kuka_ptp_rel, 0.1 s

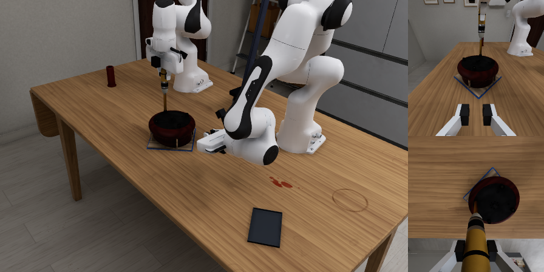R joints 22 -10 19 141 3 48 38, 414 -62 262, 3 0 -100, 0 100 0, 29. L joints -38 19 26 146 71 76 18, 439 248 144, 0 -98 -19, -100 0 0, 18. Camera 1236 1090 859, -57 -63 -53, -75 66 3

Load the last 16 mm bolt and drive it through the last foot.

R: GRIP(0.2)
